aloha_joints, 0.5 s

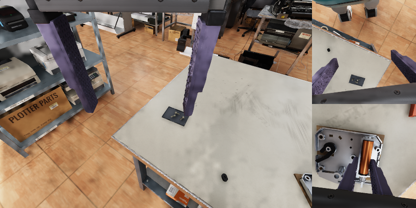R joints 103 113 -116 114 79 -81 97, 243 -541 821, -2 -1 -100, -100 7 1, 27. L joints 119 17 -71 102 -56 108 -85, 304 34 1167, 0 0 -100, 0 100 0, 128. Torso joints 345. Base. Camera 151 3 1317, 71 3 -70, 4 -100 0
[2.073, 0.305, -1.241, 1.777, -0.970, 1.891, -1.488, 1.00, 1.805, 1.968, -2.025, 1.985, 1.381, -1.405, 1.696, 0.21, 0.345, 0.000, 0.000, 0.000]

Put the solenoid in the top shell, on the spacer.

[2.072, 0.307, -1.241, 1.779, -0.969, 1.891, -1.488, 1.00, 1.789, 1.942, -2.039, 1.993, 1.359, -1.402, 1.734, 0.00, 0.345, 0.000, 0.000, 0.000]
